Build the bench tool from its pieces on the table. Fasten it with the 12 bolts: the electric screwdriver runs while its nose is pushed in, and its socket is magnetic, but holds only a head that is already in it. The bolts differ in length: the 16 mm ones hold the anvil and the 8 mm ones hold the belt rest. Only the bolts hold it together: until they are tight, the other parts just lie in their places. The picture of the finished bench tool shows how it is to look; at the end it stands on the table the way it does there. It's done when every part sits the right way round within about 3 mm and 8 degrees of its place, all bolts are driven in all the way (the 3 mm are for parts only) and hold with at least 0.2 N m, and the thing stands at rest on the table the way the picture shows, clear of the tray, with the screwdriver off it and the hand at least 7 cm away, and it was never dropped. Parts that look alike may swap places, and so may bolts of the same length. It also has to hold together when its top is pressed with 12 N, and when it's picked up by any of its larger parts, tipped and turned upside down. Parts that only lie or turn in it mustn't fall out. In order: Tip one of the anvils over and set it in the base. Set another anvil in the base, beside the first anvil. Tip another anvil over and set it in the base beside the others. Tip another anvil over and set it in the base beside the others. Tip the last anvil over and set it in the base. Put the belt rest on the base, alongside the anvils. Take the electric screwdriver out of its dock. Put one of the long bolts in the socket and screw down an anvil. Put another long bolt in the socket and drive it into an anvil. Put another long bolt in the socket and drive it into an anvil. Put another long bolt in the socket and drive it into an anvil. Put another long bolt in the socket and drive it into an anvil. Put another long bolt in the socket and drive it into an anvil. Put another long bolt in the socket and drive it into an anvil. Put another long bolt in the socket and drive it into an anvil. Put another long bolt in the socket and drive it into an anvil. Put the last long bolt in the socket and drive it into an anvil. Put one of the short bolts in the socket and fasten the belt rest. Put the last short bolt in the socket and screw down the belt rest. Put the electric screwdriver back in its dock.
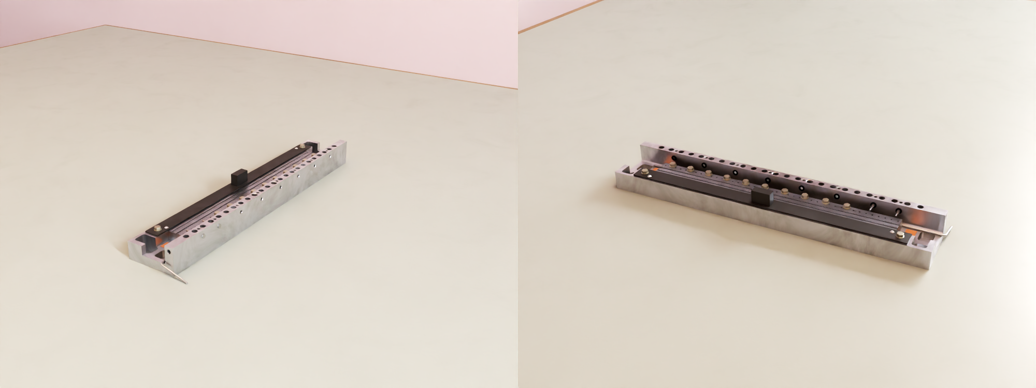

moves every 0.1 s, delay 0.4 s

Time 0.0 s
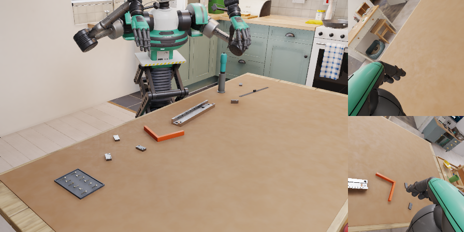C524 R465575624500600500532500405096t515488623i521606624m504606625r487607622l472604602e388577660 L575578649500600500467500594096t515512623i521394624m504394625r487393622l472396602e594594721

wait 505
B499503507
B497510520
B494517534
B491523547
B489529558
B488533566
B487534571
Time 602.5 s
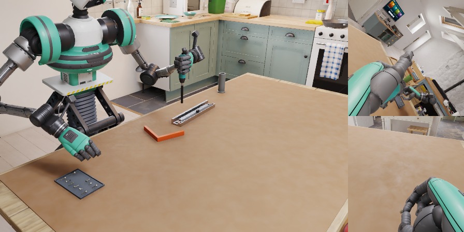C524 R434641493544581538570495429000t517540606i519552608m507545563r490543556l478541551e321606533 L492580582409498458458499591000t565405579i522450585m505453584r488455583l470444581e469624671

R512496512509498493500 L472488459500502500500
R513497513509497492500 L474489460500502500500r500501497
R513497514509497492500 L475489461500502499500
R512496514510497493500 L474487461500502499500
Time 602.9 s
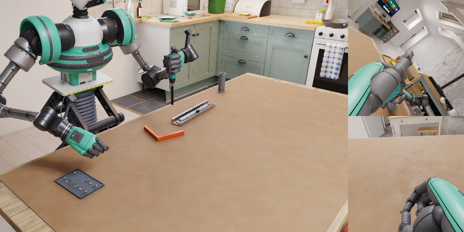C524 R440638498551570550573497431000t517540606i519552608m507545563r490543556l478541551e325610534 L480575564408499462462499592000t565405579i522450585m505453584r488455583l470444581e472624661

R511495513510497493500 L473485460500502500500
R512497512509497492500 L472484458501502500500e507487468
R513497512509497492500 L473484458501502499500e512482472
R514497512509497493500 L475486461500502499500e517478478
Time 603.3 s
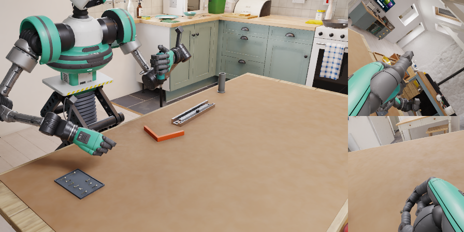C524 R445637505555556562575498434000t517540606i519552608m507545563r490543556l478541551e329615537 L469570547406498466466499594000t565405579i522450585m505453584r489456582l470444581e474622647

R513496513509498493500 L481494471e516481488
R512495513509498493500 L490507484e509492499
R511495514509497493500 L496510494
R511496514509497492500 L499506499
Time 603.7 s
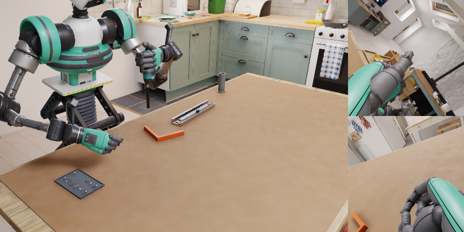C524 R451635510558540571578499438000t517540606i519552608m507545563r490543556l478541551e335620539 L457563529404498471471499596000t565405579i522450585m505453584r489456582l470444581e478614635

R511496513509497492500
R512497511510497493500 L500499500
R513497512510497493500
R513497514509497493500
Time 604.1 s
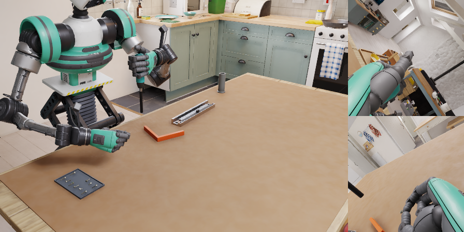C524 R457632517558521579581498441000t517540606i519552608m507545563r490543556l478541551e341624543 L454566525405498470470499595000t565405579i522450585m505453584r489456582l470444581e480613634

R513496514509497493500
R513496514509498493500
R513496514509498493500
R513496514509497493500
